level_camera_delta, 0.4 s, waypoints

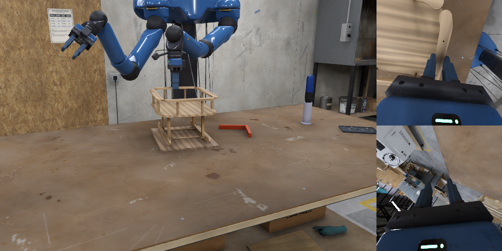R -464 53 1291, -35 58 -74, 75 65 15, 38. L -60 209 1431, 0 100 0, -23 0 97, 20. Base. Camera 406, 0 26 96, 100 0 0

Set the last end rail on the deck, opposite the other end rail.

R500500500 L501502500500500500518 B500500500
